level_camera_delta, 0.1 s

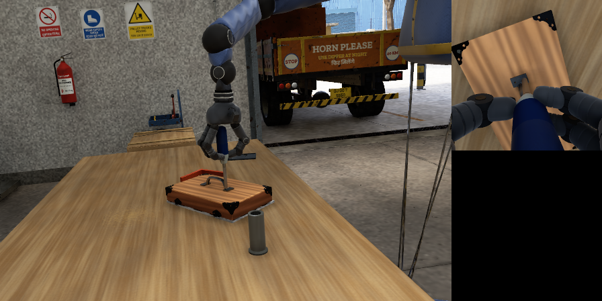R -27 300 1189, -6 100 0, -92 -6 -39, 17, tips 0 -21 157, 15 16 159, -15 22 159. Base. Camera 1222, -2 23 97, 100 8 0

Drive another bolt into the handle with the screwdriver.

R499500498500500500486t500513494i500495498m500482490 B500500500
